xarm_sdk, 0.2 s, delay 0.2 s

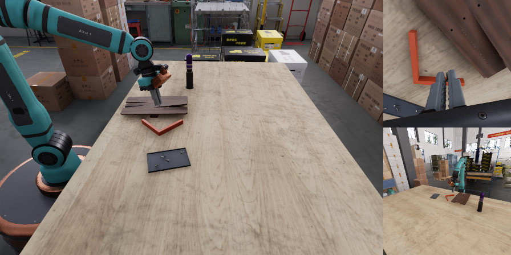R 570 -23 98, 18 -13 -98, 59 81 0, 6. Base. Camera 601 -898 572, 10 81 -58, 99 -14 -1
arm.set_servo_cartesian([569.8, -23.2, 97.8, -180.0, 12.6, 144.2])
arm.set_gripper_position(47)
base.move(0.0, 0.0, 0.0)

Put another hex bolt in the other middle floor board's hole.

arm.set_servo_cartesian([548.0, 70.7, 77.1, -180.5, 29.3, 169.6])
arm.set_gripper_position(0)
base.move(0.2, -0.1, 0.0)
